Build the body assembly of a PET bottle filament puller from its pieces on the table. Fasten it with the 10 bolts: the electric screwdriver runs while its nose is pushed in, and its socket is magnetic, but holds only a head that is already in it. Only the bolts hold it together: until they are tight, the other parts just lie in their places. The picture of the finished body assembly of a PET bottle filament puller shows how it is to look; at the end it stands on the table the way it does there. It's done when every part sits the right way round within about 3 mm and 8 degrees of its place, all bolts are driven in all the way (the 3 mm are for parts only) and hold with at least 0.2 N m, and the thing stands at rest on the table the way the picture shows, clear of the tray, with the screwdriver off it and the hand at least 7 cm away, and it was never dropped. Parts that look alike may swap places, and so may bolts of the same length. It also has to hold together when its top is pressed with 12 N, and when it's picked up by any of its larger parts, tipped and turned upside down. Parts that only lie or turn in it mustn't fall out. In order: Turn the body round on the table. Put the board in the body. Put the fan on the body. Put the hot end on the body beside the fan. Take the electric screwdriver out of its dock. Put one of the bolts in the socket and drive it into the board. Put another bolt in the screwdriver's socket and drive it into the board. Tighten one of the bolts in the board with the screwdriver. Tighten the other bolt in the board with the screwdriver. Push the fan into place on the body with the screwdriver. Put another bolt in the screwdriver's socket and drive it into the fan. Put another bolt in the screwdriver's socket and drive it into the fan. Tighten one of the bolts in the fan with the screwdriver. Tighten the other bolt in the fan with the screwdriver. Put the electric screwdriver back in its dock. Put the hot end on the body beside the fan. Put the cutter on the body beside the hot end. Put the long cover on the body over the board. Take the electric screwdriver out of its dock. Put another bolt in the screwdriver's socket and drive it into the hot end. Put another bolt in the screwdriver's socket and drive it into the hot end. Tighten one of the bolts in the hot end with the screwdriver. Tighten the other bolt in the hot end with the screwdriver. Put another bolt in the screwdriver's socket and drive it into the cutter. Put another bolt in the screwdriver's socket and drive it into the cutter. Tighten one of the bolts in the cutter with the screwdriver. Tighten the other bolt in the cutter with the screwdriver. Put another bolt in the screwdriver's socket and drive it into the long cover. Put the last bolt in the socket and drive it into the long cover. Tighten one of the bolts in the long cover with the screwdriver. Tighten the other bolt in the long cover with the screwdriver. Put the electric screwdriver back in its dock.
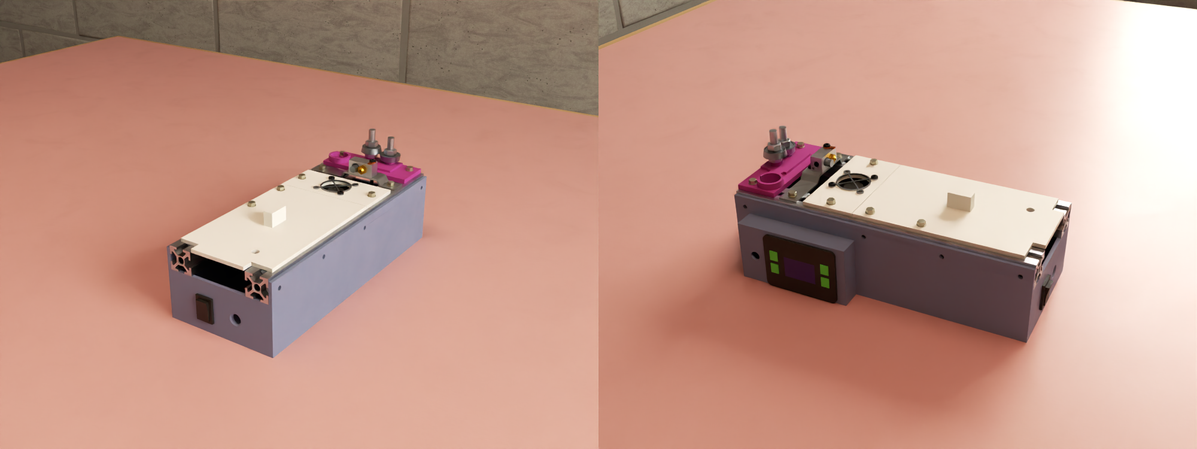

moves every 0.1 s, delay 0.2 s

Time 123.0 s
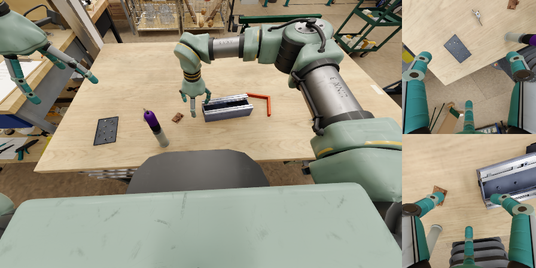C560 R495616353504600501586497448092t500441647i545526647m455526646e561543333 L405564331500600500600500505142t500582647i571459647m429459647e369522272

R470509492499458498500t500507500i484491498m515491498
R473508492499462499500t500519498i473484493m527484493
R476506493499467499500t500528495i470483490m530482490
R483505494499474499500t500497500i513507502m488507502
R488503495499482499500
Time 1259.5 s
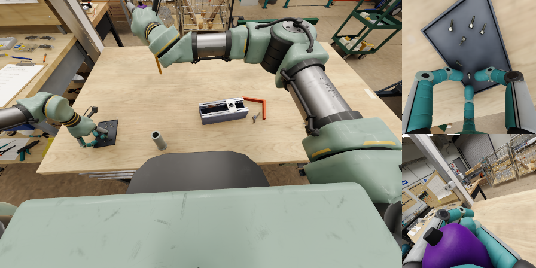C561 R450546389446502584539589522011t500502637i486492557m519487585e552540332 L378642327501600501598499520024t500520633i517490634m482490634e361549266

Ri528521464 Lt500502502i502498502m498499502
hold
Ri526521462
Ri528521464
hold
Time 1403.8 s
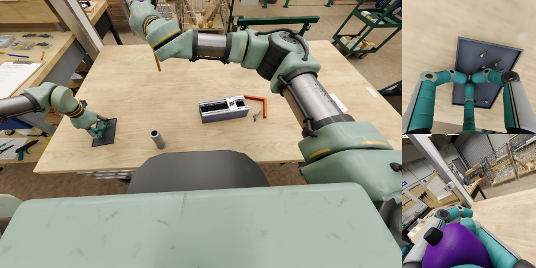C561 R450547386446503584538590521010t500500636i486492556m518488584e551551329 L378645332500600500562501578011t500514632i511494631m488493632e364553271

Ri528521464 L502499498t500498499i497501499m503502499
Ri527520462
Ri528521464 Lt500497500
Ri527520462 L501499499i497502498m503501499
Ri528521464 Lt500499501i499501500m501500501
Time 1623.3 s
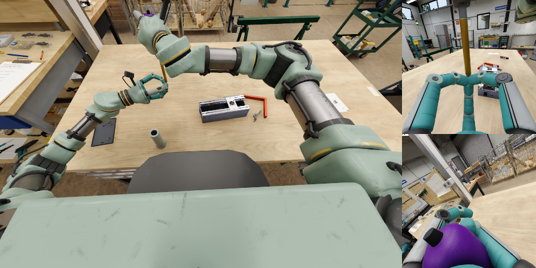C561 R452550374445504584539590521010t500499637i486492556m518488584e554555328 L464595359589498545540455420000t500506632i504495633m494496632e380601269

R501492498
Ri528521464 Lt500497497
hold
Rt499503498i527520462
Ri528521464
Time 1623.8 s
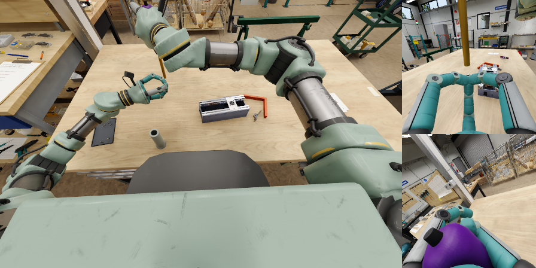C561 R452546374445503584538590521010t500499637i486492556m518488584e554553328 L464596359589498545540455420000t500507633i505495633m494496632e380601269

Ri527520462 Li497504497
hold
Ri528521464
hold
Ri527520462
Ri528521464
Rt499502499i527520462
hold
Ri528521464
hold
Ri527520462
Ri528521464
Rt499501500i527520462
hold
Ri528521464
hold
Ri527520462
Ri528521464
Ri527521462
hold
Rt499502499i528521464
hold
Ri527521462
Rt499503499i528521464
Ri527521462
hold
Ri528521464
hold
Ri527521462
Ri528521464
Ri527521462
Ri528521464
Ri527521462
Ri528521464
Ri527521462
Ri528521464
Ri527521462
Ri528521464
Ri527521462
Ri528521464
Ri527521462
Ri528521464
Ri527521462
Ri528521464
Ri527521462
Ri528521464
Ri527521462
Ri528521464
Ri527521462
Ri528521464
Ri527521462
Rt499502498i528521464
Ri527520462
Ri528521464
Ri527520462
hold
Ri528521464
hold
Ri527521462
Rt499502500i528521464
Ri526521462
hold
Ri528521464
hold
hold
Ri527520462
Ri528521464
Ri527520462
hold
Ri528521464
hold
Ri527520462
Ri528521464
Ri527521462
hold
Ri528521464
hold
Ri527521462
Ri528521464
Ri527521462
Ri528521464
Rt499503498i527521462
hold
Ri528521464
hold
Ri527521462
Ri528521464
Ri527521462
Ri528521464
Ri527521462
hold
Ri528521464
Rt499502500
Ri527520462
Ri528521464
Ri527520462
hold
Ri528521464
hold
Ri527521462
Ri528521464
Rt499502498i526521462
Ri528521464
Ri527521462
hold
Ri528521464
hold
Ri527521462
Ri528521464
Ri527520462
hold
Ri528521464
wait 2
Ri527520462
Rt499502500i528521464
Ri527520462
hold
Ri528521464
hold
Rt499503499i527521462
Ri528521464
Ri527521462
Ri528521464
Ri527521462
Rt499503498i528521464
Ri527521462
Ri528521464
Ri527521462
Ri528521464
Ri527521462
Ri528521464
Ri527521462
Ri528521464
Ri527521462
Ri528521464
Rt499502499i527521462
Ri528521464
Ri527521462
Ri528521464
Ri527521462
Ri528521464
Rt499501499i527521462
Ri528521464
Ri527521462
hold
Ri528521464
hold
Ri527521462
Ri528521464
Rt499502499i527521462
hold
Ri528521464
Rt499503500
Ri527520462
Ri528521464
Ri527520462
Ri528521464
Rt499503498i527520462
Ri528521464
Ri527521462
Ri528521464
Ri527521462
R502501498i528521464
R502504497i527521462
R502508497t499502499i528521464
R501508497i527521462
R501505498i528521464
Ri527521462
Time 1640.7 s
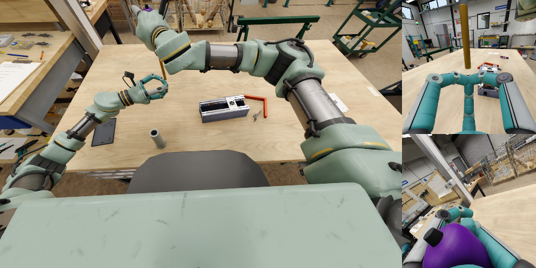C561 R452548374445503584538590521009t500500636i486492556m518488584e554555328 L464596359589498545540455420000t500507633i505495633m494496632e380601269

R501499498i528521464
Ri527521462
Rt499501499i528521464
Ri527521462
Ri528521464
Ri527521462
hold
Ri528521464
Rt499502499
Ri527520462
Rt499503499i528521464
Ri527520462
hold
Ri528521464
hold
Ri527521462
Ri528521464
Ri527521462
Ri528521464
Ri527521462
Ri528521464
Ri527521462
hold
Ri528521464
hold
Ri527521462
Ri528521464
Ri527521462
Ri528521464
Ri527521462
Ri528521464
Ri527521462
Ri528521464
Ri527521462
Ri528521464
Ri527521462
Ri528521464
Ri527521462
Rt499502498i528521464
Ri527521462
Ri528521464
Ri527521462
hold
Ri528521464
hold
Rt499502500i527520462
Ri528521464
Ri527520462
hold
Ri528521464
hold
Ri527521462
Ri528521464
Ri527521462
hold
Ri528521464
hold
Ri527521462
Ri528521464
Ri527521462
hold
Ri528521464
hold
Ri527521462
Ri528521464
Ri527520462
hold
Ri528521464
hold
Ri527521462
Ri528521464
Ri527521462
Rt499503499
Ri528521464
hold
Ri527521462
Ri528521464
Ri527521462
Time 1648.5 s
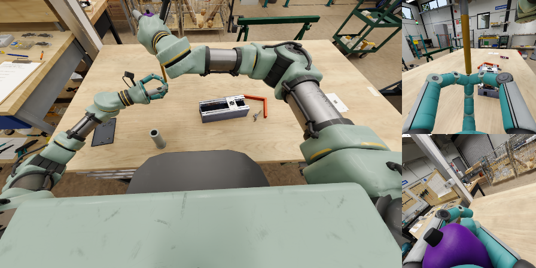C561 R452550374445503584538590522010t500500637i486492556m518488584e554556328 L464596359589498545540455420000t500507633i505495633m494496632e380601269

Ri528521464
R501500499i527521462
R501502500i528521464
R501504501i527521462
R501505501i528521464 Lt500496497
R501506501i527521462
Ri528521464
Ri527520462 Lt500495496i497505496m505503496
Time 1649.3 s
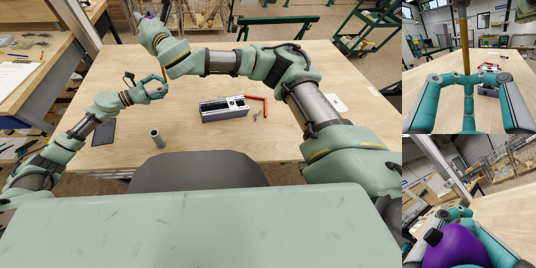C561 R452552375445503584538590521010t500500637i486492556m518488584e554557328 L464596359589498545540455420000t500507633i504495633m494496632e380601269

Ri528521464 Li496505496m506504496
Ri527520462 Lt500494495i496506495m507504495
R502502499 Lt500493495i495506495m508505495
R502503499i528521464
hold
Ri527520462
Ri528521464
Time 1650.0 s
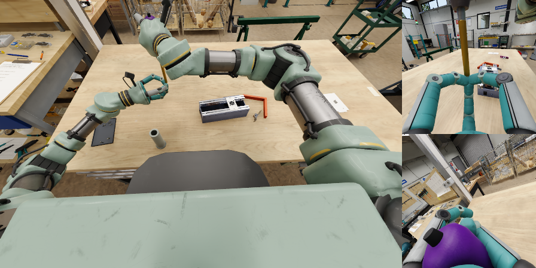C561 R452552375445504584539590521010t500500637i486492556m518488584e554557328 L464596359589498545540455420000t500507633i504495633m494496632e380601269

R501503499t499502498i527520462
Lt500493494
Ri528521464
Li496507495
R502502498501500500500i527520462
Ri528521464
Ri527520462
Rt499502500
Ri528521464
R501502499501500500500
hold
Ri527520462
R502502498i528521464
Ri527520462
hold
Ri528521464 Lt500493493m507504495
hold
Ri527520462 Li497507495
Ri528521464
Ri527520462
Lm507504496
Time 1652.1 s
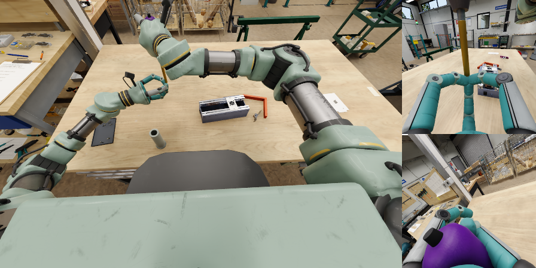C561 R452553375446505584539590520010t500499637i486492556m518488584e554557328 L464596359589498545540455420000t500507633i504495633m493496632e380601269

Ri528521464
hold
Ri527520462
R501501498i528521464 Li497508496
R502498498i527520462
R502494497t499503498
R502489496i528521464
R502486497
R502484498i527520462 Lt500493494i498506497m507504495
R501484498i528521464 Lt500495496i499504498m504502497
R501489498i527520462
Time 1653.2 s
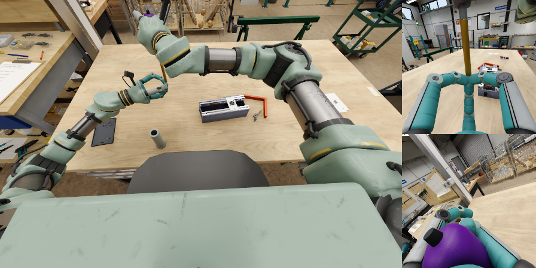C561 R452550374446504584539590521009t500500636i486492556m518488584e554555328 L464595359589498545540455420000t500507633i505496633m495497632e380601269

hold
Ri528521464
hold
Ri527520462
Ri528521464
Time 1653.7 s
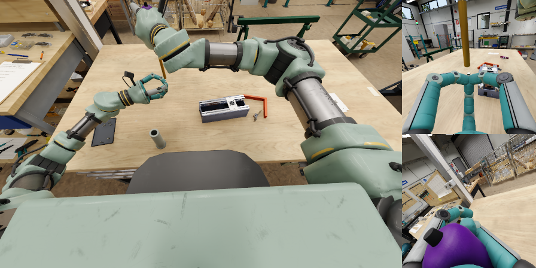C561 R452547374446503584539590522009t500500636i486492556m518488584e554554328 L464596359589498545540455420000t500507632i505496633m495497632e380601269

Rt499502499i527520462
hold
Ri528521464
hold
Rt499502500i527520462
Ri528521464
Ri527520462
hold
Ri528521464 Li498503498
hold
Ri527520462
Ri528521464
Ri527520462
Li498503499
Ri528521464
Rt499502498
Ri527520462
Ri528521464
Ri527520462
hold
Ri528521464 Li498502499
hold
hold
Ri527520462
Ri528521464
Ri527520462
hold
Ri528521464
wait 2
Rt499502500i527520462
Ri528521464
Ri527520462
hold
Ri528521464
Li497502499
Rt499503498i527520462
Ri528521464
Ri527520462
hold
Ri528521464
hold
Ri527521462
Ri528521464 Li497501498
Ri527521462
hold
Ri528521464
hold
Ri527521462
Ri528521464
Rt499503499i527521462
hold
Ri528521464
hold
Rt499502499i527521462
Ri528521464
Ri527521462
Ri528521464
Ri526521462
Ri528521464
Ri527521462
Rt499502500
Ri528521464
hold
Ri527521462
Ri528521464
Ri527521462
Rt499502498i528521464
Ri527521462
Ri528521464
Ri527521462
hold
Ri528521464
hold
Ri527520462
Ri528521464
Ri527520462
Rt499503499
Ri528521464
hold
Ri527521462
Ri528521464
Ri527521462
Ri528521464
Ri527521462
Ri528521464
Ri527521462
Ri528521464
Ri527521462
Rt499502499i528521464
Ri527521462
Ri528521464
Ri527521462
Ri528521464
Ri527521462
Ri528521464
Ri527521462
Ri528521464
Ri527521462
Ri528521464
Ri527521462
Ri528521464
Ri527521462
Ri528521464
Ri527521462
Ri528521464
Ri527521462
Ri528521464
Rt499501499i527521462
Ri528521464
Ri527521462
hold
Ri528521464
hold
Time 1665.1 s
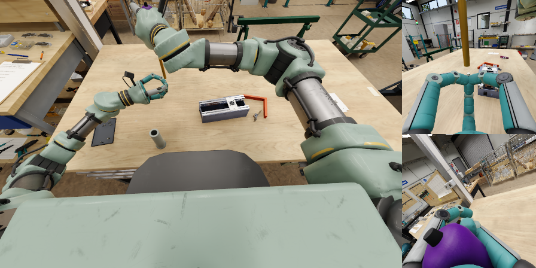C561 R452547374446503584539590522010t500500636i486492556m518488584e554554328 L464596359589498545540455420000t500507632i505495633m495497632e380601269

Rt499502499i527521462
Ri528521464
Rt499503499i527521462
hold
Ri528521464
hold
Ri527520462
Ri528521464
Ri527520462 Li496501498
hold
Ri528521464
hold
Ri527521462
Ri528521464
Ri527521462
hold
Ri528521464
hold
Ri527521462
Ri528521464
Ri527521462
hold
Ri528521464
hold
Ri527521462
Ri528521464
Ri527521462
hold
Ri528521464
hold
Ri527521462
Ri528521464
Ri527521462
hold
Ri528521464
hold
Ri527521462
Ri528521464
Ri527521462
hold
Ri528521464
hold
R502501498i527521462
R502504497i528521464
R502507496i527521462
R501505496i528521464
R501502497t499503498i527521462
hold
Ri528521464
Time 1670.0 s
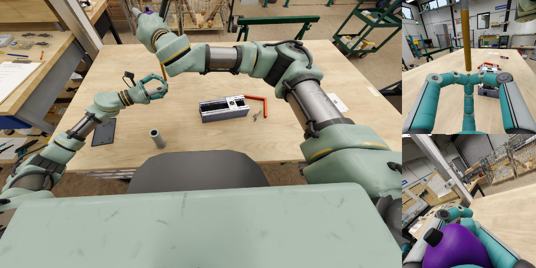C561 R453549374446503584539590522010t500500636i486492556m518488584e554556328 L464596359589498545540455420000t500507632i505495633m495497632e380601269

hold
Ri527520462
Rt499502499i528521464
Ri527520462
hold
Ri528521464
hold
Rt499501500i527521462
Ri528521464
Ri526521462
hold
Ri528521464
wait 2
Ri527520462
Ri528521464
Ri527520462
R501499499t499502499
R501502500i528521464
R501504500
R501504501
R501504501t499503499i527520462
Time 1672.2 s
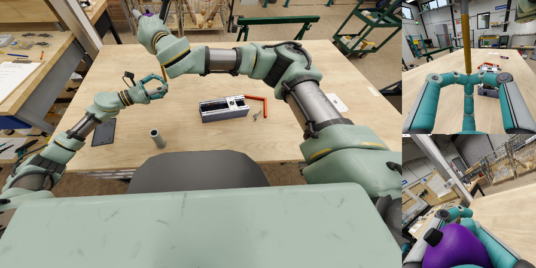C561 R452550374446503584539590522010t500499636i486492556m518488584e554556328 L464596359589498545540455420000t500507632i505495633m495497632e380601269

R501504501i528521464
R501504500i527520462
Li497502498
Ri528521464
R502501499
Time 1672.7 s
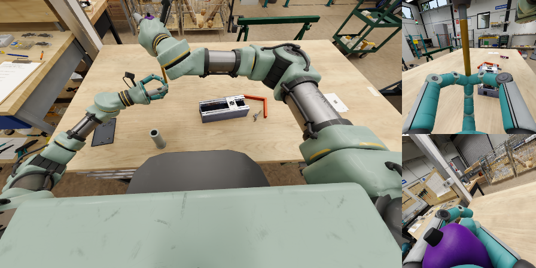C561 R452552375446504584539590521010t500500636i486492556m518488584e554557328 L464596359589498545540455420000t500507632i505494633m494496632e380601269

R502502499
Ri526521462
Ri528521464
R502502499i527521462
hold
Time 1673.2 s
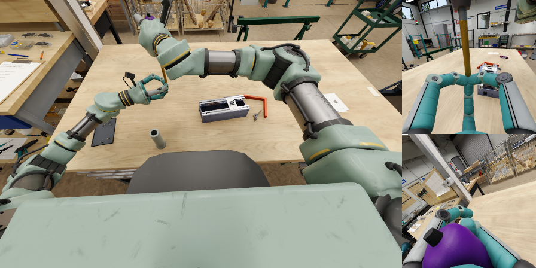C561 R452552375446505584539590520010t500500636i486492556m518488584e554557328 L464596359589498545540455420000t500507633i504494633m494496632e380601269

R501502500i528521464 Li498503498
R501502500
R501502499i527520462
Ri528521464
Ri527520462 Li498504498m506503497
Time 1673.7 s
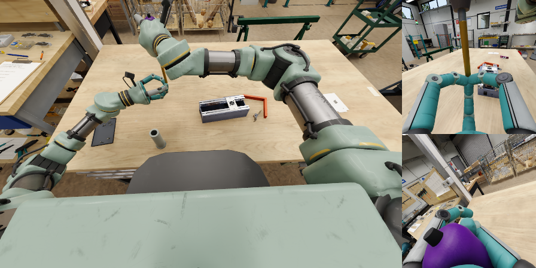C561 R452553375446505584539590520010t500500636i486492556m518488584e554557328 L464596359589498545540455420000t500507633i504494633m493496632e380601269

R502502499
Ri528521464
hold
hold
Rt499502499i527520462
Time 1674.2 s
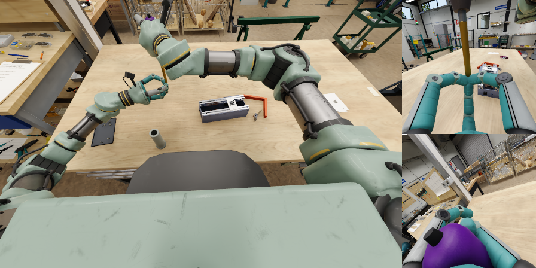C561 R452553375446505584539590520010t500500636i486492556m518488584e554557328 L464596359589498545540455420000t500507633i505495633m493495633e380601269

Ri528521464
Ri527520462 Li496505496
Li497504496
Ri528521464 Lt500497498m504506497
hold
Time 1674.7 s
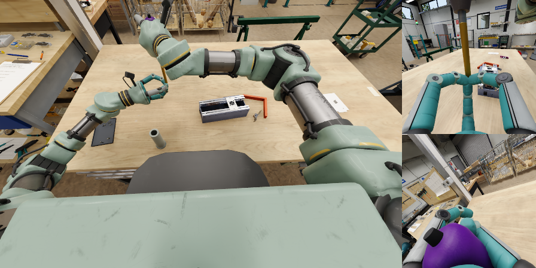C561 R452553375446505584539590520010t500500636i486492556m518488584e554557328 L464596359589498545540455420000t500506632i504495633m494494633e380601269

hold
Ri527520462
Ri528521464
Ri527520462
hold
Ri528521464
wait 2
R502500498i527520462
R502499498i528521464
R502497497i527520462
R502496497
Ri528521464
R502498498
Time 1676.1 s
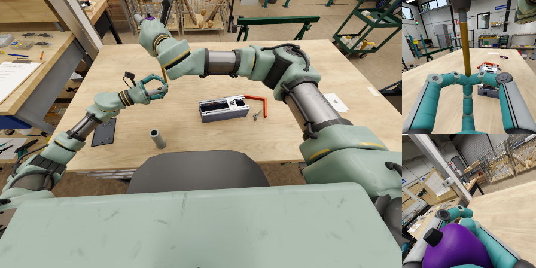C561 R452552375446505584539590520010t500500636i486492556m518488584e554557328 L464596359589498545540455420000t500507632i505495633m495494633e380601269

hold
Ri527520462
Ri528521464
Ri527520462
hold
Ri528521464
hold
hold
Ri527520462
Ri528521464
Ri527520462
Rt499501499
Ri528521464
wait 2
Ri527520462
Ri528521464
Rt499502499i527520462
hold
Ri528521464 Lm504505497
Rt499503499 Lt500498498i498503497m503505497
Lt500498499m502504498
Ri527520462 Li499502498
Ri528521464 Lt500499499
Ri527520462 Lm501504498
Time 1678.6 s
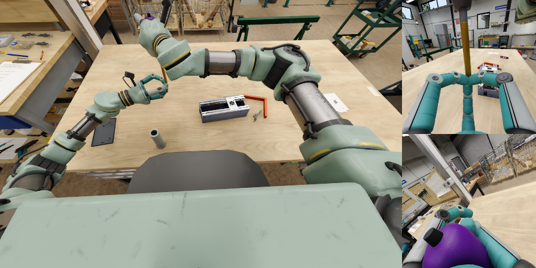C561 R452552374446504584539590521010t500500636i486492556m518488584e554557328 L464596359589498545540455420000t500507632i505495633m495494633e380601269

Li500502499m501503499
Ri528521464
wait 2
Ri527520462
Ri528521464
R501498499i527520462
R501497499 Lt500499500
R501494498i528521464 Lm500503499
R501491498
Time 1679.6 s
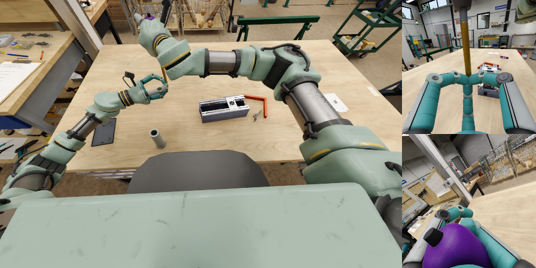C561 R452552374446504584539590520010t500500636i486492556m518488584e554557328 L464596359589498545540455420000t500507632i505496633m495494633e380601269

R501487498
R501485498i527520462
R502485498i528521464
R502489498i527520462
R502493499
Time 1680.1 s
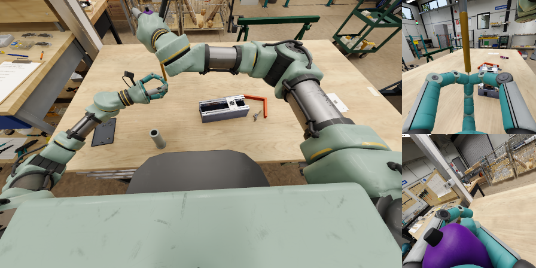C561 R452549374446503584539590521010t500500636i486492556m518488584e554555328 L464596359589498545540455420000t500507633i506496633m494496632e380601269

R501498499i528521464
hold
R501499498
Ri527520462
Ri528521464
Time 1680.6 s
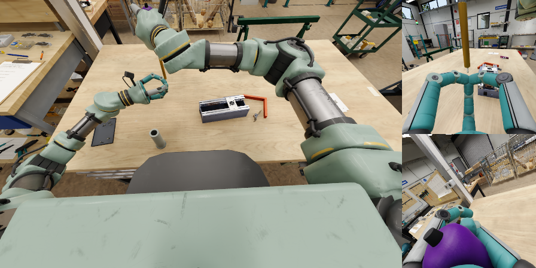C561 R452547374446503584539590522010t500500636i486492556m518488584e554554328 L464596359589498545540455420000t500507633i506496633m494496632e380601269

Ri527520462
hold
Ri528521464
hold
hold
Ri527520462
Ri528521464
R502496499i527520462
R503494499
R503493499i528521464
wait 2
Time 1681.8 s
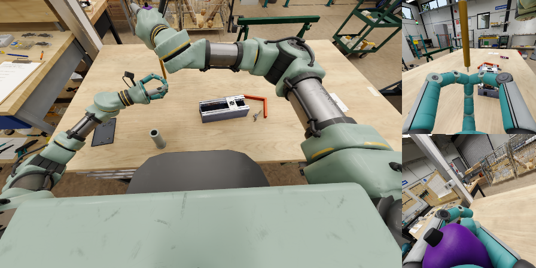C561 R453546374446503584539590522010t500500636i486492556m518488584e554554328 L464596359589498545540455420000t500507633i506496633m494496632e380601269

Ri526520462
Ri528521464
Ri527521462
hold
Ri528521464
hold
Ri527521462
Ri528521464
Ri526521462
Rt499502499
Ri528521464
hold
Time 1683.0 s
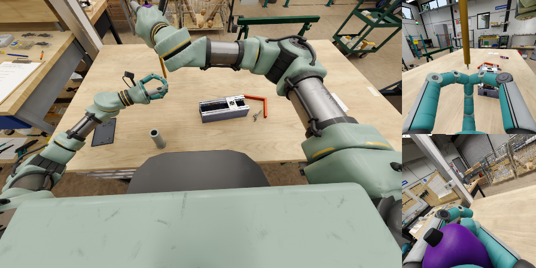C561 R453546374446503584539590522010t500500636i486492556m518488584e554553328 L464596359589498545540455420000t500507633i506496633m494496632e380601269

hold
Ri526521462
Ri528521464
Ri527521462
hold
Ri528521464
hold
Ri527520462
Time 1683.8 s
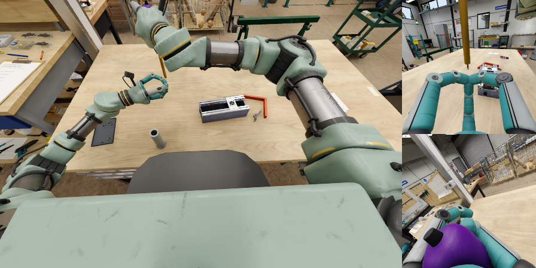C561 R453546374446503584539590522010t500500636i486492556m518488584e554553328 L464596359589498545540455420000t500507633i506496633m494496632e380601269

Ri528521464
Ri527520462
hold
Ri528521464
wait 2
Ri526520462
Ri528521464
Ri527521462
hold
Ri528521464
hold
Ri527521462
Ri528521464
Ri527521462
hold
Ri528521464
hold
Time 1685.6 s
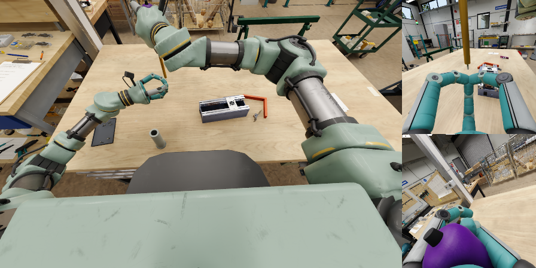C561 R453546374446503584539590522010t500500636i486492556m518488584e554553328 L464596359589498545540455420000t500507633i506496633m494496632e380601269

Ri526521462
Ri528521464
Ri527521462
hold
Ri528521464
hold
Ri527521462
Ri528521464
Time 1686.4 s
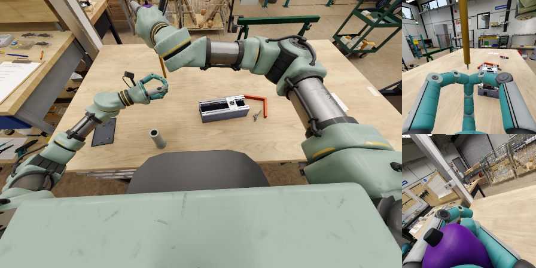C561 R453546374446503584539590522010t500500636i486492556m518488584e554553328 L464596359589498545540455420000t500507633i506496633m494496632e380601269

Ri527521462
hold
Ri528521464
Rt499501499
Ri527521462
Ri528521464
Ri527521462
hold
Rt499502499i528521464
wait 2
Rt499503499i527520462
Ri528521464
Ri527520462
hold
R503498498i528521464
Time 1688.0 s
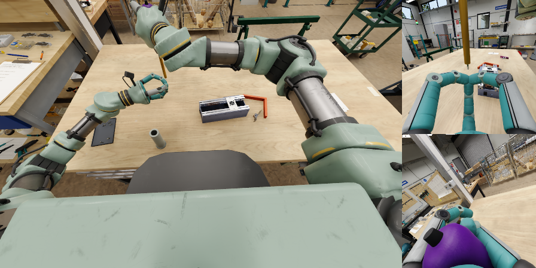C561 R453546374446503584539590522010t500500636i486492556m518488584e554553328 L464596359589498545540455420000t500507633i506496633m494496632e380601269

R510498498
R519498497
R531497496i527520462
R542496495i528521464 L503498499
R550499496i527521462 L510501500501501504500i500500499
R554504496 L519505501502502508500t500502500i501500499m499500500
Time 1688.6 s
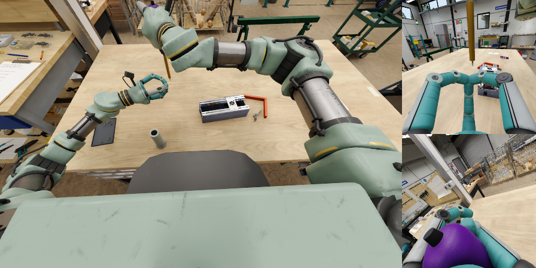C561 R459546374446503584539590522010t500500636i486492556m518488584e560553328 L464596359589498545540455420000t500507633i506496633m494496632e380601269

R554513496i528521464 L533509502502503513500t500505500i504498499m496498500
R552521496 L543513502503505517500
R550526496 L552516502503507521500i503498500
R550527496i526521462 L556518503504508523500
R550527495t499502500i528521464 L559518504504509523500
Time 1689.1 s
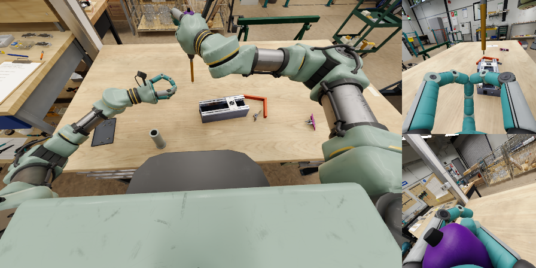C561 R481550372446503584539590522010t500500636i486492556m518488584e583556323 L474600360590509542542463417005t500511633i509495632m492495632e381597277

R550526495i527521462 L559518505504510522500m499500500
R550527495 L558518505503512521500
R549526496i528521464 L557519505503512521500
R549526495 L552518505502512519500
R548525495 L546515504502511517500
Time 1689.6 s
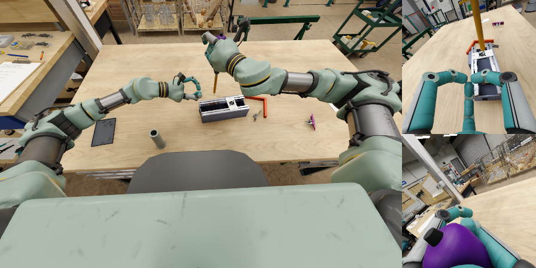C561 R504563371446503584539590522010t500499637i486492556m518488584e605564310 L500609362588538530538482409008t500512633i510494632m490494632e394584299

R543523495i527520462 L534511503501510513500
R536520495t499503498i528521464 L524507502501507509500
R523517496i527521462 L512504501
R511515497 L505501499500502502500
R502509498i528521464 L500499499
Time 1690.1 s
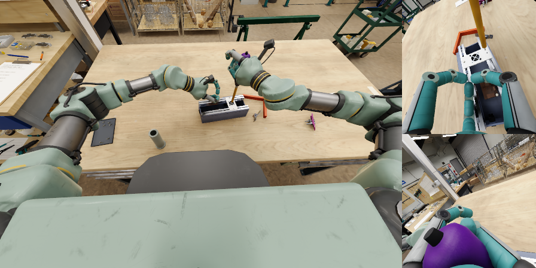C561 R524575369446503584538590522010t500499637i486492556m518488584e621569294 L519617364580558517526492404008t500512633i510494632m490494632e414576313

R499504498 L499498499500500500500
Ri527521462
Ri528521464
Ri527521462
hold
